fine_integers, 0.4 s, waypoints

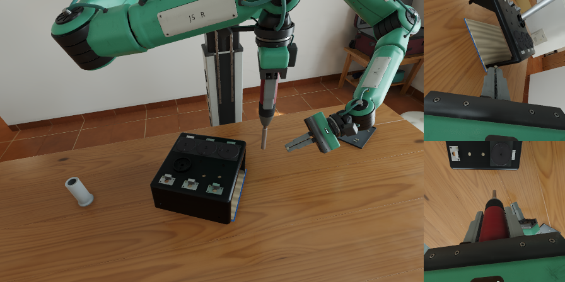R 543 -22 340, 0 0 -100, -97 26 0, 36. L 503 80 127, 0 -92 -39, -71 -27 65, 2. Camera 963 -194 624, -74 7 -67, 16 98 -8
54292,-2180,34029,-19101,24942,-54,3615,50338,8001,12688,18554,-7796,5072,163

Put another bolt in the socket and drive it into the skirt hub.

54270,-2221,34147,-19097,24936,-47,37,52581,2230,14428,15039,-11146,9060,27
